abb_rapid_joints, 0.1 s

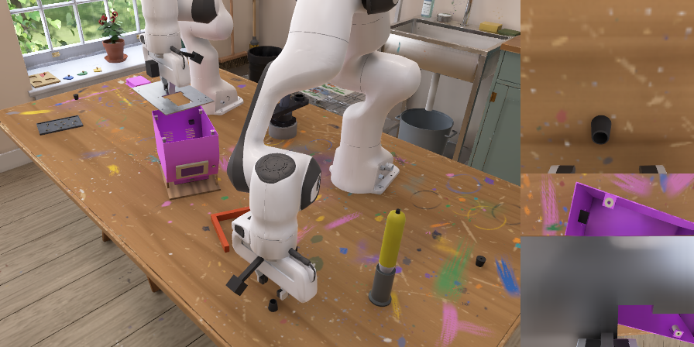R joints 11 -8 30 136 4 52 45, 417 -39 274, 0 -1 -100, 11 99 -1, 8. L joints -11 27 -6 128 6 26 -23, 575 528 62, 0 0 -100, 0 -100 0, 42. Camera 1031 974 735, -58 -61 -54, -73 69 0
T_ROB_R: MoveAbsJ [11.5,-7.9,30.2,135.5,4.5,52.2,45.0], vmax, fine, tool0;
T_ROB_R: g_MoveTo 7.6;
T_ROB_L: MoveAbsJ [-11.4,26.6,-6.2,128.1,6.4,25.6,-22.7], vmax, fine, tool0;
T_ROB_L: g_MoveTo 42.0;

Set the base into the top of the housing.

T_ROB_R: MoveAbsJ [11.6,-5.2,32.8,134.2,3.6,50.3,59.8], vmax, fine, tool0;
T_ROB_R: g_MoveTo 0.0;
T_ROB_L: MoveAbsJ [-11.4,26.6,-6.2,128.1,6.3,25.6,-22.7], vmax, fine, tool0;
